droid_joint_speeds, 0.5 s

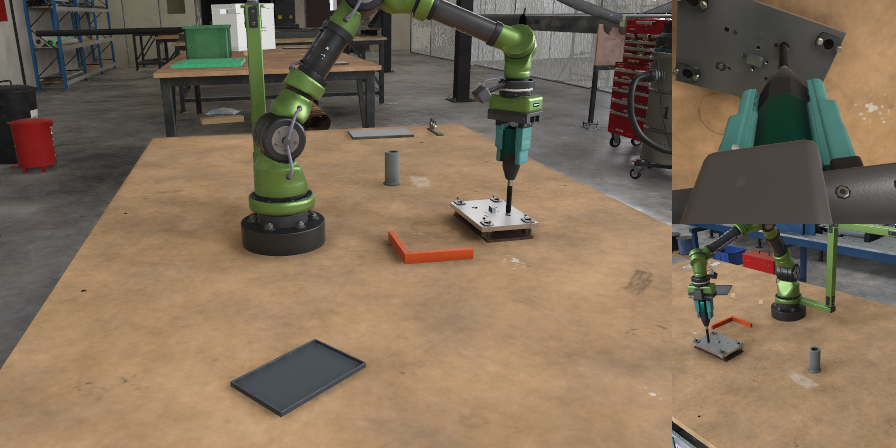R joints -13 30 -23 86 -10 79 -65, 467 -27 918, 1 1 -100, 50 -87 0, 34. Camera -70 -1216 1199, 14 94 -32, 99 -15 -2

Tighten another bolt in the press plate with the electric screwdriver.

[0.00, 0.01, 0.01, 0.03, 0.02, -0.05, 0.02, 1.00]
